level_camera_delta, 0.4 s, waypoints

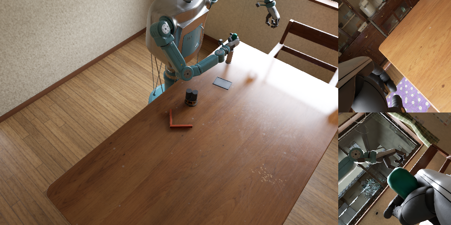R 449 1077 1531, 2 -9 100, 100 -5 -2, 0, tips 10 53 117, 20 33 116, 6 41 75. L 723 1063 1599, 0 100 0, -64 0 77, 2, tips 17 -35 106, 18 -59 108, 6 -43 74. Base. Camera 2031, 1 79 61, 100 -1 0

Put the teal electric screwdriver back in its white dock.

R500496500502500500500t508517490i502490493m500500495 L500500500500500500501t500501500i499500500m500500499 B500500500
